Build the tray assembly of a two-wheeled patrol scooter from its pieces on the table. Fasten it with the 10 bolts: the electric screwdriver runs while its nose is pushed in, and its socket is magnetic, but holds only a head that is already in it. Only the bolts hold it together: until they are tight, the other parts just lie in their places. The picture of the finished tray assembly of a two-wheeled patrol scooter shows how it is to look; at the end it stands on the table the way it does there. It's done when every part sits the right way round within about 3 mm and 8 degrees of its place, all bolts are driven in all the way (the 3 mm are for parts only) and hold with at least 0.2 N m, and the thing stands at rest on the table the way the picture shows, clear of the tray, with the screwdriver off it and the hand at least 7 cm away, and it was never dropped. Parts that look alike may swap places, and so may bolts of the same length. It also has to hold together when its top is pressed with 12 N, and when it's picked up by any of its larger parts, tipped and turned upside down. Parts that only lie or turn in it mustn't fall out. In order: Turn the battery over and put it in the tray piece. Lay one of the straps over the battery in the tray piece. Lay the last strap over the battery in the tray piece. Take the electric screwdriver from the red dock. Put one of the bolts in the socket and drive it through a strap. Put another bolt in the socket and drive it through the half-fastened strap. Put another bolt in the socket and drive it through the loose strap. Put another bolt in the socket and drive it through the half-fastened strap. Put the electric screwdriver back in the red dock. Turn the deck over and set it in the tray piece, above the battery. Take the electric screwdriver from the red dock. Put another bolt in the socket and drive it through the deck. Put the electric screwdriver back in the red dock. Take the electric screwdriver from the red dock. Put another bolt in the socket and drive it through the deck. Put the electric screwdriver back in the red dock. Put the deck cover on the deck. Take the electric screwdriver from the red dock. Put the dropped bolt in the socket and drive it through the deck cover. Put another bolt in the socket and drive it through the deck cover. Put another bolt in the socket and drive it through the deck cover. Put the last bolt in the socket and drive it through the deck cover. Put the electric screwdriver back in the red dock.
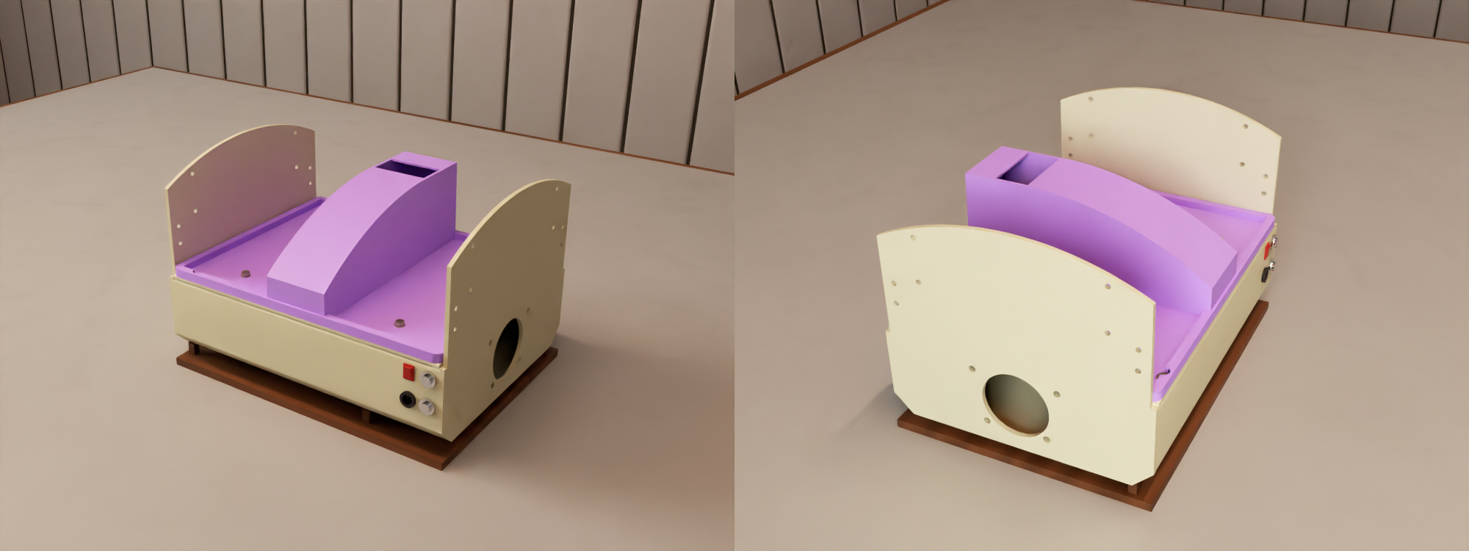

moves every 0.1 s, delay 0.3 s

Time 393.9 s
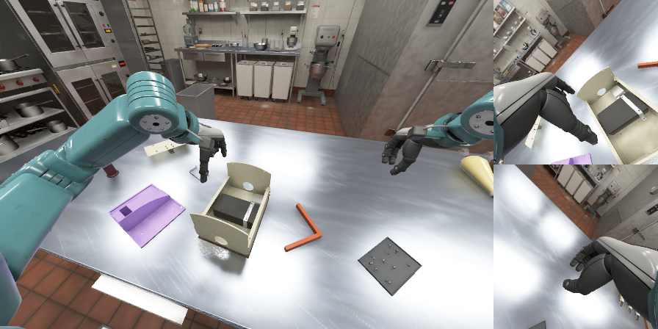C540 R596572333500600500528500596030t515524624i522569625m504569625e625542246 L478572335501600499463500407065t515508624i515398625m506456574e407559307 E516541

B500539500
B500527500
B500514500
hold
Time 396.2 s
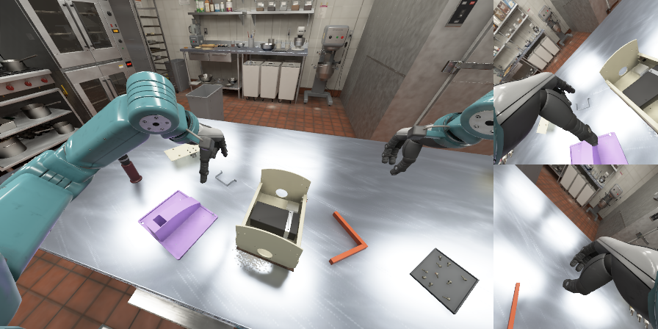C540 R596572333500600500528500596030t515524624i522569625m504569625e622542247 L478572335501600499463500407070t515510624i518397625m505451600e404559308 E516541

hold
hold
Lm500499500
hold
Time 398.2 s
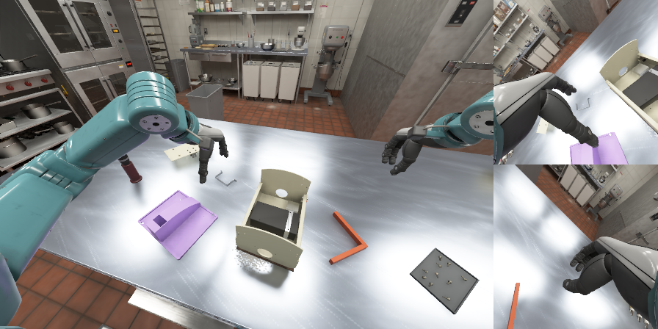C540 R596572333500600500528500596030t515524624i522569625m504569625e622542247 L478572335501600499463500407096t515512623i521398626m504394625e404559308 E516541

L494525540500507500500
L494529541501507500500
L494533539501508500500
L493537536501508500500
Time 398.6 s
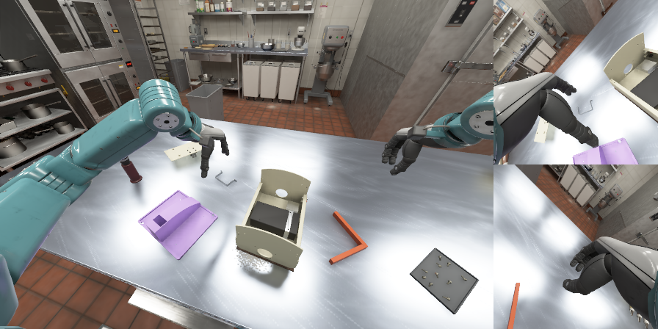C540 R596572333500600500528500596030t515524624i522569625m504569625e622542247 L476579347501600498456499410096t515512623i521398626m504394625e402561306 E516541

L493539534501508500500
L494539533501508500500
L496540529501507500500t500491501i500502500m500504500
L498542522501507500500t500486501i500507500m500510500
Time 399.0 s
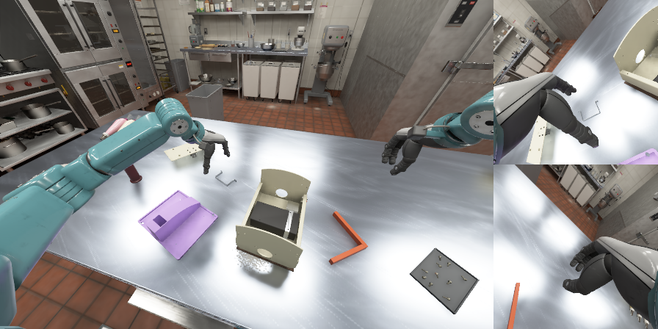C540 R596572333500600500528500596030t515524624i522569625m504569625e622542247 L474593363500600498446499416096t515512623i521398626m504394625e402566305 E516541

L498540514501507500500t500485501i500508500m500512500
L499532507502505500500t500488500i500506499m500512500
L500522502501503500500t500487500i500507499m500512500
L500511500t500487500i500509499m500512500
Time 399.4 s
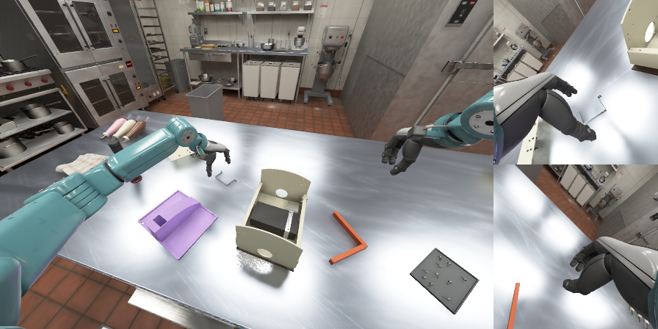C540 R596572333500600500528500596030t515524624i522569625m504569625e622542247 L472610374500600499437499422083t515501624i521405627m504401625e406571305 E516541

Lt500488500i500510500m500512500
L500500500t500491500i500512500m500512500
Lt500498500i500511500m500505500
Lt500498500i500505500m500505500
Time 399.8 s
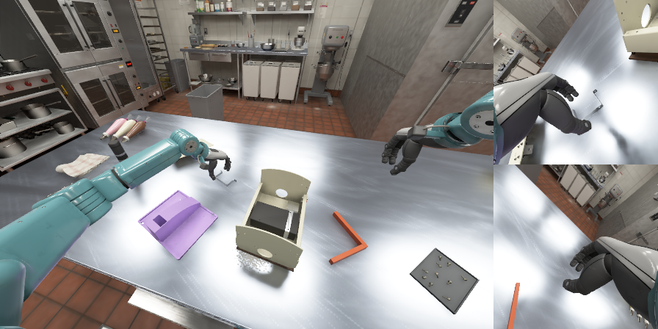C540 R596572333500600500528500596030t515524624i522569625m504569625e622542247 L472618375500600500434500425054t515485624i521415625m504416625e408574304 E516541

Lt501500500m500501500
Lt501487498i500508499m500506499
Lt502474493i500517496m500510497
Lt500501500i500501500m500501500
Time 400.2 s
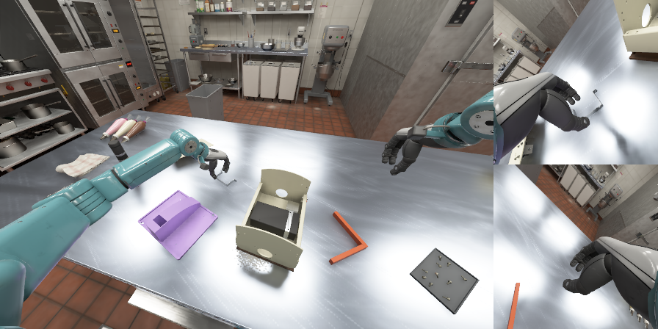C540 R596572333500600500528500596030t515524624i522569625m504569625e622542247 L472618375500600500434500425039t515480625i521426626m504425625e408574304 E516541

Li500494501
Lt499515503
hold
hold
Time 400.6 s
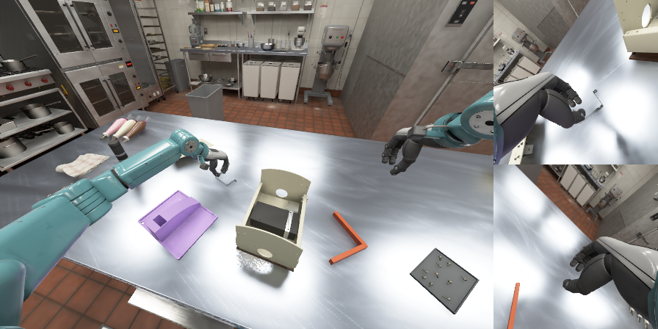C540 R596572333500600500528500596030t515524624i522569625m504569625e622542247 L472618375500600500434500425021t516468622i521434624m504431624e408574304 E516541

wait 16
L500503500t500499500
L500509500t501491498i500505499m500503499
L499515500t502479495i500512497m500506498
L499517501t503470490i500519495m500510497
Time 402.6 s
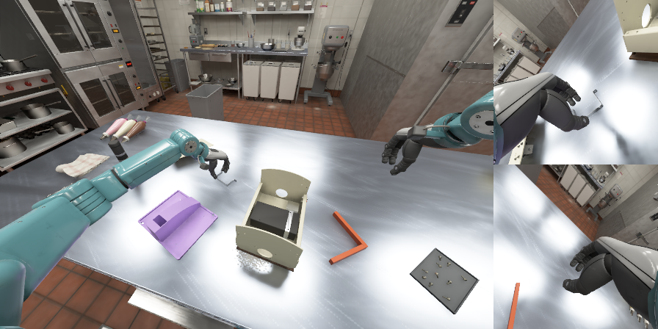C540 R596572333500600500528500596030t515524624i522569625m504569625e622542247 L472618375500600500434500425035t515479624i521428625m504428625e408574304 E516541

L499517501t502475491i499516495m500509498e501503499
L500515500t498516505i500490503m500497502
L500510500t498523507
Li501489503
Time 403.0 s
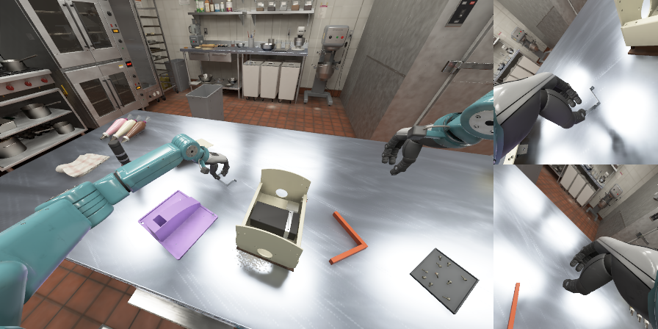C540 R596572333500600500528500596030t515524624i522569625m504569625e622542247 L472623375500600500434500424015t516465621i521437623m504432624e409576303 E516541

hold
hold
hold
hold
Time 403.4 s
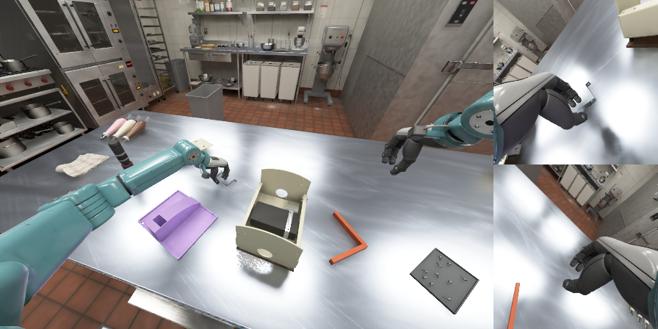C540 R596572333500600500528500596030t515524624i522569625m504569625e622542247 L471628375500600500434500425026t515473624i521431625m504431625e409577303 E516541

hold
L500501500
L500502501
L500503501
L500503500
L500503499
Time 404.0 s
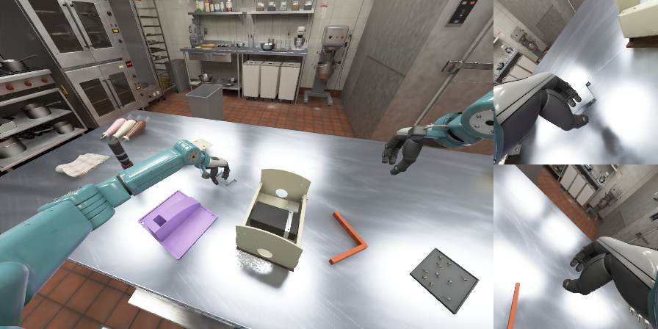C540 R596572333500600500528500596030t515524624i522569625m504569625e622542247 L471628376500600500434500425030t515476624i521431625m504431625e409577303 E516541

L500503499
L501503500
hold
L500500500
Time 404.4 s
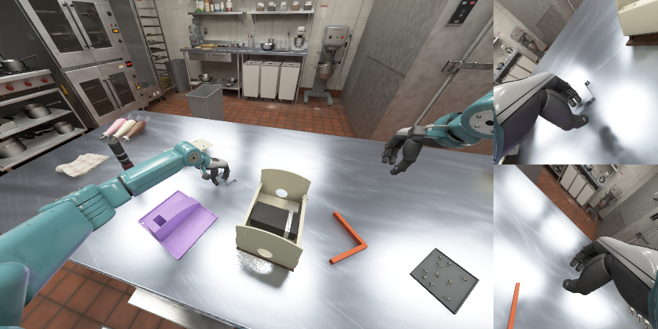C540 R596572333500600500528500596030t515524624i522569625m504569625e622542247 L471629376500600500434500425030t515476624i521431625m504431625e409578303 E516541

hold
hold
hold
hold
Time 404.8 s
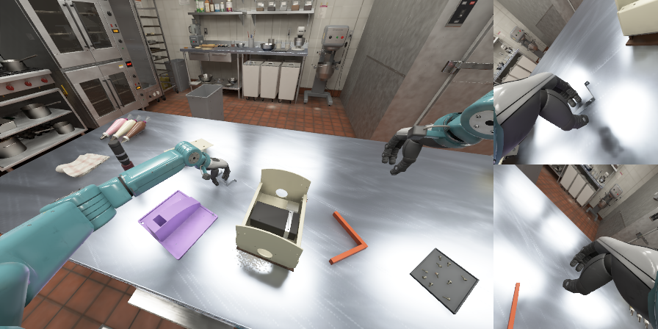C540 R596572333500600500528500596030t515524624i522569625m504569625e622542247 L472629376500600500434500425030t515476624i521431625m504431625e410578303 E516541

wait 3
Lt500495500i500505500m500505500
hold
Lt500495500i500505500m500505500
Lt500496500i500505500m500505500
Lt500496500i500505500m500505500
Li500506500m500505500
Lt500496500i500506500m500505500
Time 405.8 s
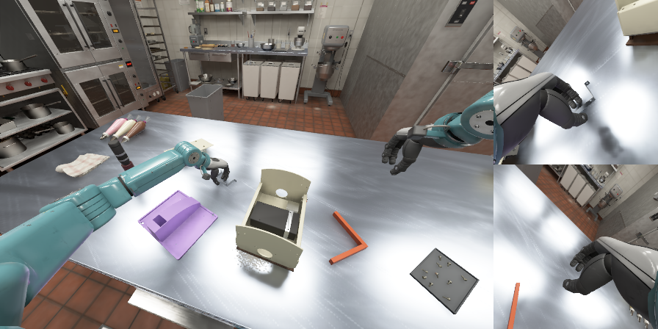C540 R596572333500600500528500596030t515524624i522569625m504569625e622542247 L472629376500600500434500425022t515472624i521435625m504435625e409578303 E516541

Lt500496500i500506500m500505500
Lt500496500i500506500m500505500
Lt500496500i500506499m500505500
Lt500496500i500505499m500504500
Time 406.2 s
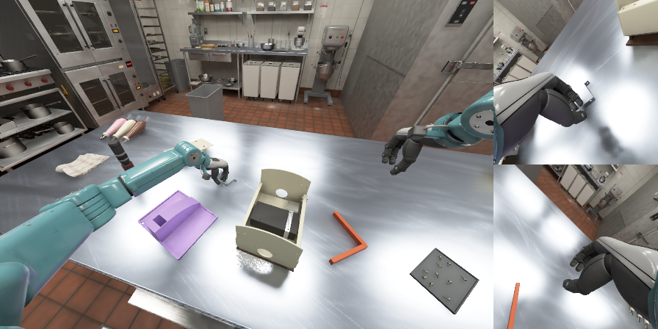C540 R596572333500600500528500596030t515524624i522569625m504569625e622542247 L472629376500600500434500425010t515467624i521442626m504442625e409578303 E516541

Lt500496500m500503500
Lt500498500i500501500m500501500
Lt500494498i499503499m500502499
Lt501489496i499507497m500504498
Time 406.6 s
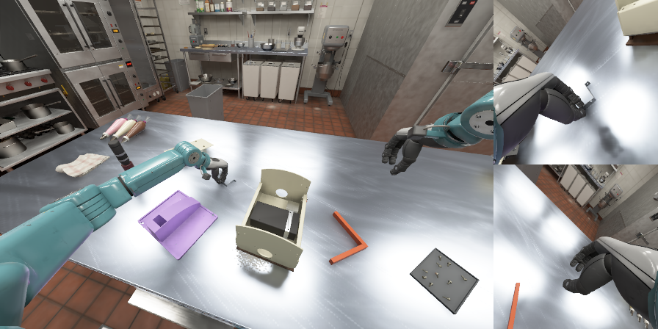C540 R596572333500600500528500596030t515524624i522569625m504569625e622542247 L471629376500600500434500425000t515463624i521448625m504448626e409578303 E516541

Lt501485494i499510496m501505497
hold
Lt501485495i499510496m501506497
Lt501486495
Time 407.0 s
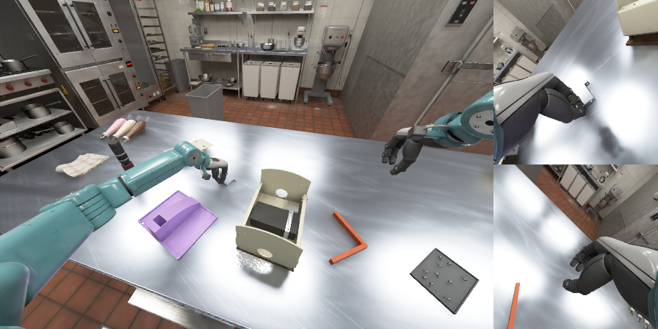C540 R596572333500600500528500596030t515524624i522569625m504569625e622542247 L471629376500600500434500425000t516460624i521450625m504449625e409578303 E516541

hold
hold
hold
hold
hold
hold
hold
hold
hold
hold
hold
Lt502485495
hold
hold
Lt502485494
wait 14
Lm500505498
hold
hold
hold
hold
hold
hold
Rt500497501i499505502m500497498
Rt500487502i498516503m501484488
Rt500474501i496527501m502475469
Rt500470498i495529497m502479459
Rt500477497i496519496m501493468
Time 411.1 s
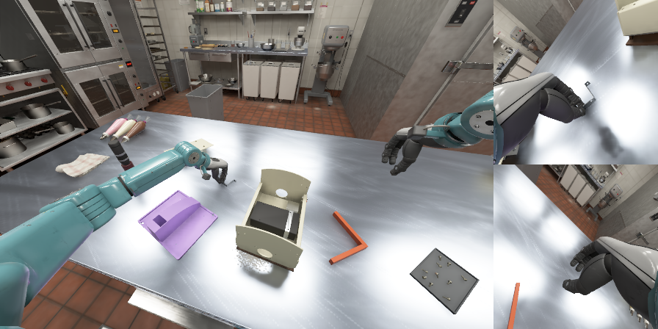C540 R596572333500600500528500596033t515522625i521573627m504567624e622542247 L471629376500600500434500425000t516460624i522450625m505449625e409578303 E516541

Rm501498484
Rm500499494
Rm500500495
Ri500501500
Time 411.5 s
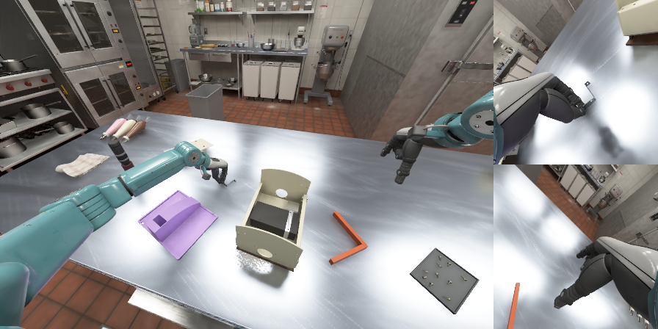C540 R596572333500600500528500596068t515490624i516603625m506544580e622542247 L471629376500600500434500425000t516460624i522450625m505449625e409578303 E516541

hold
hold
hold
hold
hold
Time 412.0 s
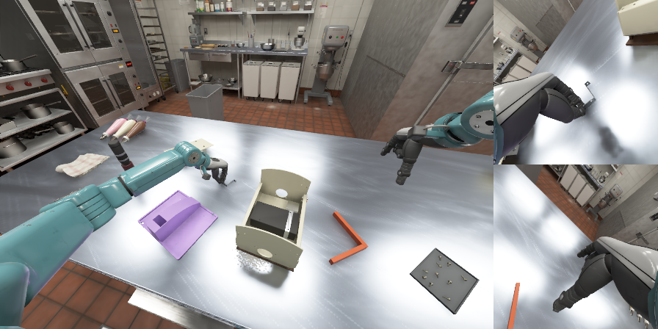C540 R596572333500600500528500596071t515488623i516605624m506544574e622542247 L471629376500600500434500425000t516460624i522450625m505449625e409578303 E516541

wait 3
R492500500 L500492499
R481501499500500502500 L501480499
R467501498501500503500 L501468500499498501500
R456501498501500504500 L501463500497496502500m500506497
R450501498501500504500 L500464501495492503500
R448500498501500504500 L501469502493488504500
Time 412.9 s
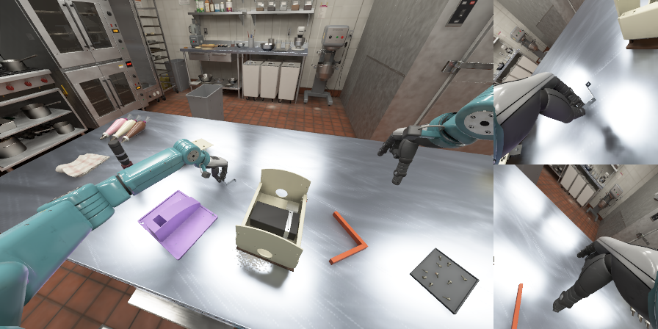C540 R592572333499600500528500596071t515488623i516604624m506544574e621542248 L472626375500600500434500424000t516460624i522450625m505449626e409577303 E516541

R448499497501500504500e484498521 L501473503491486504500
R448499497501500504500 L501475503491485505500
R447500498501500504500 L500475503491485505500t502486495
R445503499501499505500 L499475502491485505500
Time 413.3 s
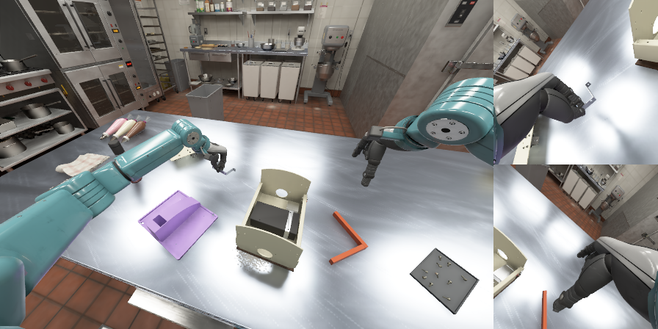C540 R572572333494600502528500596071t515488623i516604624m506544574e616543255 L472611375496600493444492418000t516460624i522450625m505449626e411570307 E516541

R446502500501499505500e473500524 L500475500491485504500
R449498499501500504500 L502475497491485503500
R450496499502500504500 L504475494490486502500m500505497
R449497498502500505500 L506476491490486502500
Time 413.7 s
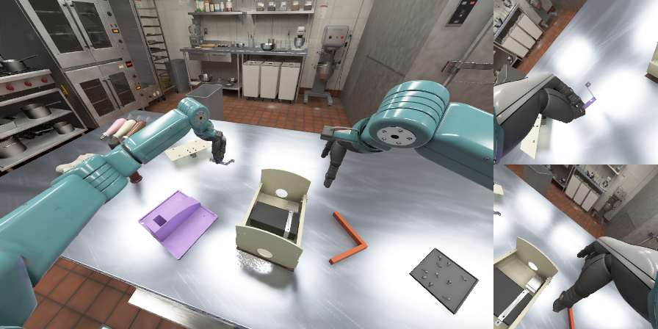C540 R549572332487599504528500596071t515488623i516604624m506544574e607543266 L472600376493597478464477409000t516460624i522450625m505450625e418564313 E516541

R451498497501500505500 L507477491490485501500
R453498497501499504500e469497516 L506478491490485500500
R460499498501500503500 L506479491490485500500
R469499498501500503500 L507478491490486500500e514481505
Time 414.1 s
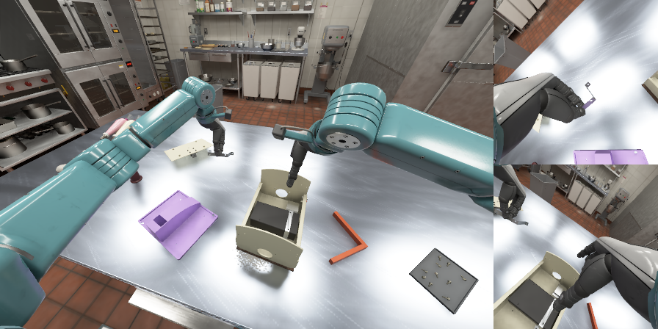C540 R526572332481598506528500596071t515488623i516604624m506544574e594543276 L473589373496593463485463408000t516460624i522450625m504450625e426557316 E516541

R482500499 L509478491490486500500e512477504
L509480491490485500500
R499500500 L509484489490485499500e508483502
L509487487490486497500
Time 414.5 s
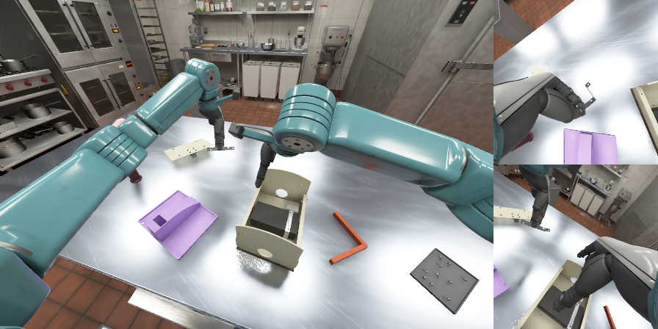C540 R509571331476597507528500596071t515488623i516604624m506544574e582542281 L476580368506586450505449414000t516460624i522450625m504450625e432550318 E516541

L508490484491485496500e496493500
L510494482491485495500e490498499
L511497480491485494500e486503499
L512500479492486494500e484506498
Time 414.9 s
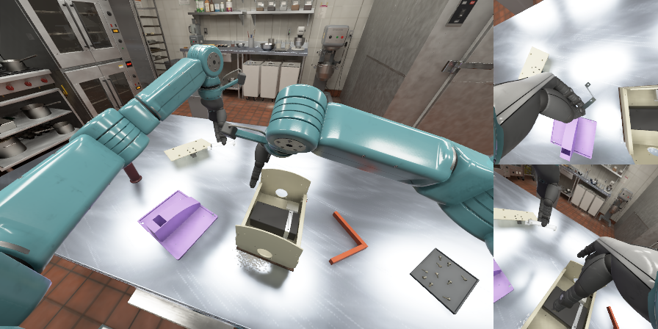C540 R507571331475597507527500596071t515488623i516604624m506544574e580542282 L481572363519578440522437426000t516460624i522450625m504450625e435543319 E516541

L512501479492486493500e482506497
L511501478492485493500e481506496
L511502478491485493500e480507496
L513502478491485493500e481505495
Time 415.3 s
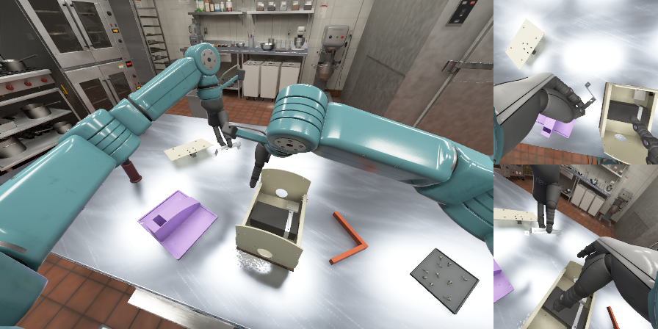C540 R507571331475597507527500596071t515488623i516604624m506544574e580542282 L486570355539568437532427440000t516460624i522450625m504450625e429543318 E516541

L513502478492485493500e481504495
L513500477492486493500t501486495
L511502478492486493500
L511504481492485493500
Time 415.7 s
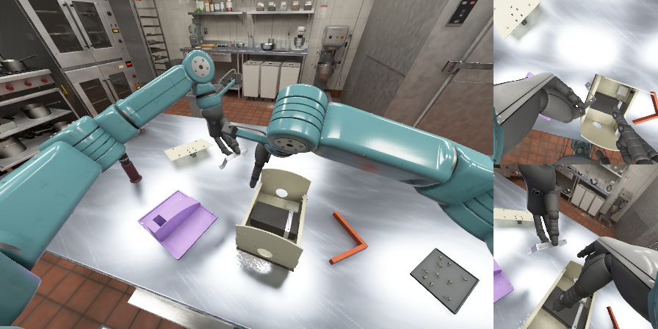C540 R507571331475597507527500596071t515488623i516604624m506544574e580542282 L491570346556557440535418455000t516460624i522450625m504450625e421546317 E516541

L509509484492485493500
L506514487493485492500
L504519492495486491500
L501522495496486491500
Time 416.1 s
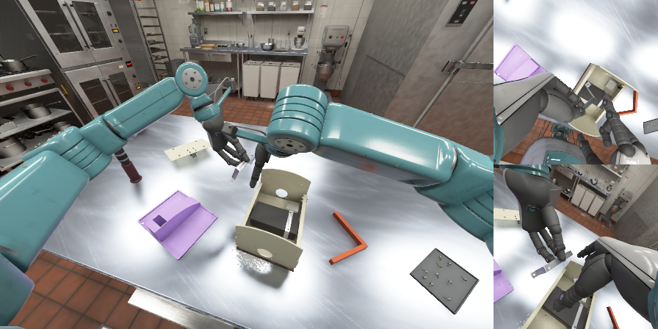C540 R507571331475597507527500596071t515488623i516604624m506544574e580542282 L498570336576542450534409475000t516460624i522450625m504450625e414550314 E516541

L500520497496488492500
L499515499497491494500
L499509500499495497500
L499504500500498499500
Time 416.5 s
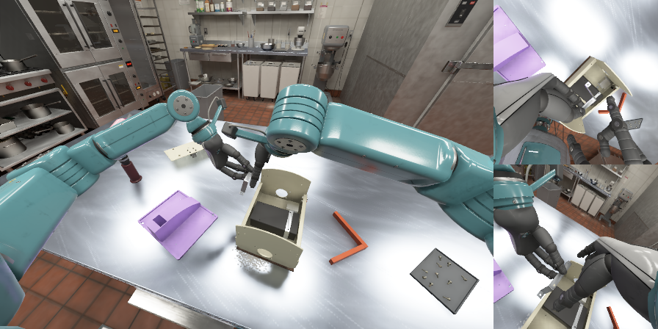C540 R507571331475597507527500596071t515488623i516604624m506544574e580542282 L501576333588530463528405488000t516460624i522450625m504450625e405558309 E516541

hold
hold
hold
hold
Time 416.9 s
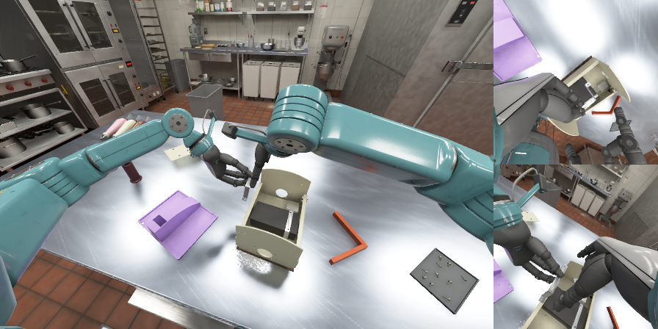C540 R507571331475597507527500596071t515488623i516604624m506544574e580542282 L500582333594522473522403494000t516460624i522450625m504450625e401561306 E516541

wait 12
Lm500504498
Li498510496
hold
hold
Li499511495
Lt501486495
hold
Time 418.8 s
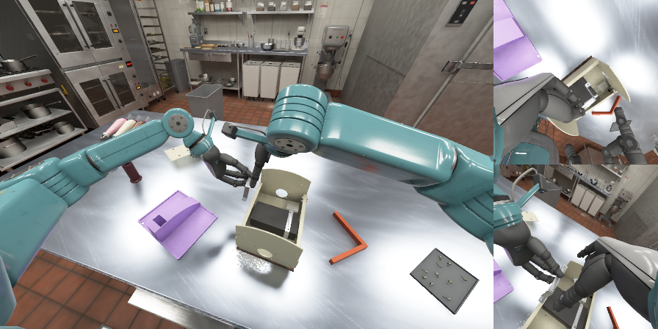C540 R507571331475597507527500596071t515488623i516604624m506544574e580542282 L500582333593523473522403494000t516460624i521450625m504450625e401561306 E516541

Li498509496
hold
Li498510496
hold
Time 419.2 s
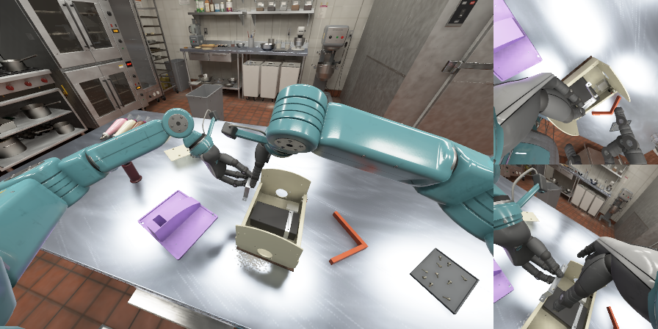C540 R507571331475597507527500596071t515488623i516604624m506544574e580542282 L500582333593523473522403494000t516461624i522451625m504450625e401561306 E516541

hold
Li500511495
hold
hold
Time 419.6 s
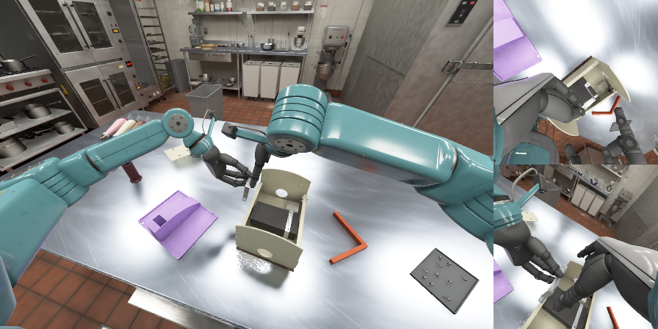C540 R507571331475597507527500596071t515488623i516604624m506544574e580542282 L500582333593523473522403494000t516460624i520450625m504450625e401561306 E516541

Li498509496
hold
Rt500503501i499498501
R497502501498500497500 Li500510496
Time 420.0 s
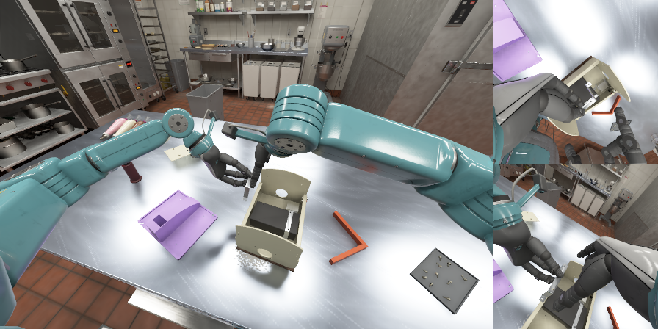C540 R507571331475597507527500596071t515488623i516604624m506544574e580542282 L500582333593523473522403494000t516461624i522451625m504449625e401561306 E516541

R494504502497501495500
R492505503496501494500 Lt501486495
R493507503496501494500
R494509502497501495500
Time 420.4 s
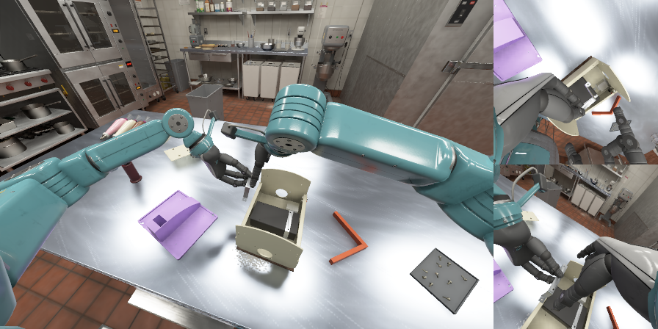C540 R507571331477597506528500596068t515490624i515602625m506544574e579542282 L500582333593523473522403494000t515460624i521450625m504449625e401561306 E516541

R494512501499500497500
R496516501
R497518501
R497518500500500500500
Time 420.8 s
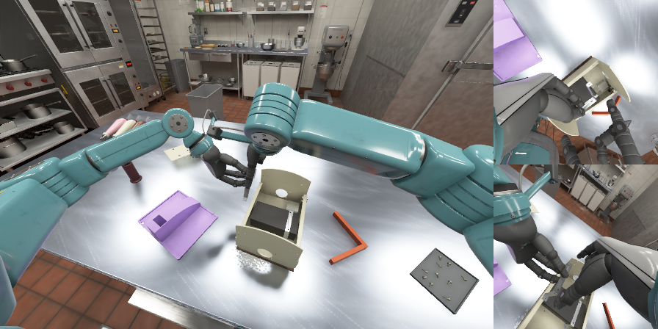C540 R504574332485599501529503596067t515491624i515602625m506544574e572540284 L500582333593523473522403494000t516460624i523450625m504449625e401561306 E516541

R497516500
R498509500
hold
hold
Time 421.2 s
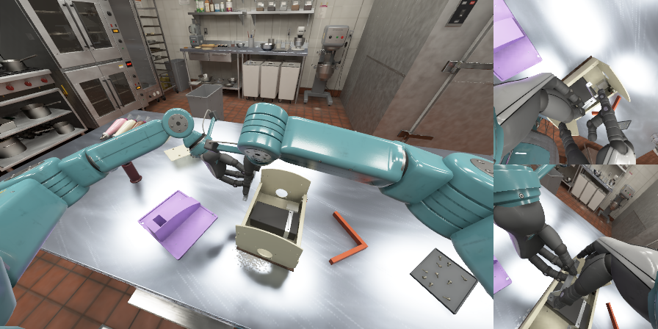C540 R502581332486599501529503596067t515491624i515602625m506544574e571544285 L500582333593523473522403494000t516460624i523450625m504449625e401561306 E516541

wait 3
Rt500503500i500496500
Rt500505500i500493500
Rt500505500i500494500
Rt500505500i500494500
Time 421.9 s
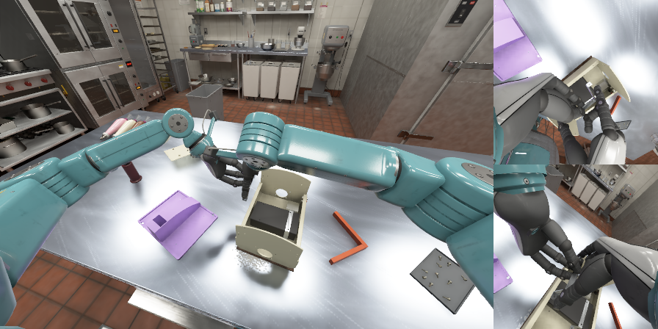C540 R502584332486599501529503596067t515491624i515602625m506544574e570546285 L500582333593523473522403494000t516460624i523450625m504449625e401561306 E516541

Rt500505500i500494500 Lt502486495
Rt500505500i500494500
Rt500505500i500499500
R500500500t500501500i500497500
Rt500505501i501493501m500500499
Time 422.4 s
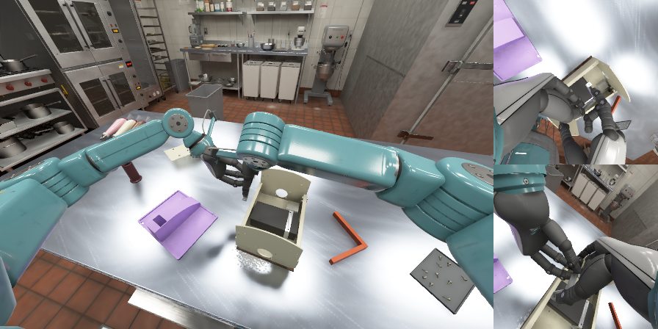C540 R502584332486599501529503596053t515500624i515592625m506544574e570546285 L500582333593523473522403494000t516460624i523450625m504449625e401561306 E516541

Rt500508501i501488501m500500497
Ri501489501
Rm500500497
Ri500491500m500500497
Rm500500497 Lm500505497
Rm500500497
Rm500500497
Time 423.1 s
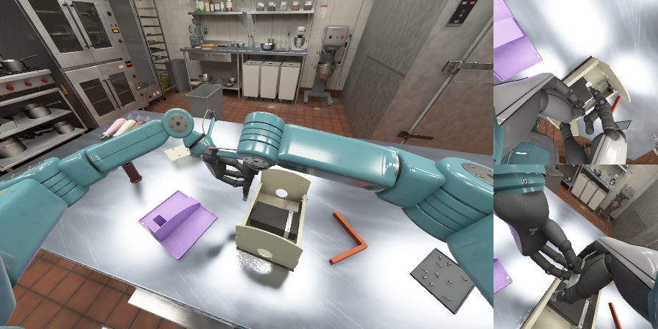C540 R502584332486599501529503596051t515502625i515590625m506544571e570546285 L500582333593523473522403494000t516460624i523450625m504449625e401561306 E516541

Rm500500497 Lm501505498
Rm500500497
Rm500500497
hold
